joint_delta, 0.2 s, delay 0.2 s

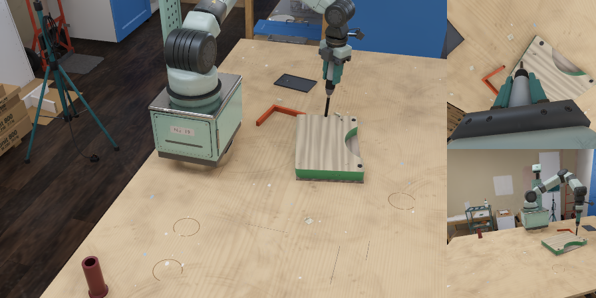R joints -84 61 -70 108 68 67 110, 359 264 955, -4 3 -100, 83 -56 -5, 32. Camera 557 -1236 1749, -30 76 -58, 94 34 -5

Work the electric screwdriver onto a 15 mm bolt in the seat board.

R499502500499499500501468
